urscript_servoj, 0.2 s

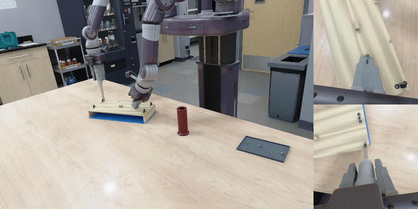R joints 14 38 53 58 2 31 -40, 478 -287 171, 1 1 -100, 42 -91 -1, 35. L joints -16 81 12 77 91 35 17, 442 -50 63, 0 -59 -81, -100 1 0, 2. Torso joints 857. Base. Camera 1031 804 487, -59 -70 -39, -73 67 -10
servoj([0.2382, 0.6654, 0.9187, 1.0112, 0.0289, 0.5375, -0.6951]) # right
rq_move(159) # right
servoj([-0.2740, 1.4062, 0.2110, 1.3431, 1.5868, 0.6029, 0.3050]) # left
rq_move(250) # left
set_torso([0.857])
set_base([0.000, 0.000, 0.0000])

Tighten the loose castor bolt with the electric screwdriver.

servoj([0.2386, 0.6667, 0.9201, 1.0108, 0.0278, 0.5328, -0.6928]) # right
rq_move(255) # right
servoj([-0.2726, 1.4224, 0.2131, 1.3277, 1.5924, 0.6020, 0.2981]) # left
rq_move(254) # left
set_base([0.000, 0.000, 0.0001])
